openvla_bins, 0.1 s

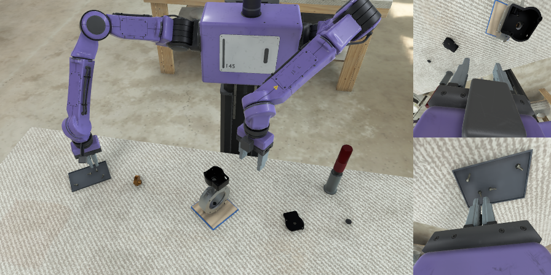R -438 98 1272, 1 66 75, -92 30 -25, 9. L 137 67 991, 2 70 71, -73 -48 49, 56. Camera 1008, -3 -70 -72

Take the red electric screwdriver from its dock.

128 128 128 128 128 128 26 145 124 130 128 124 124 153
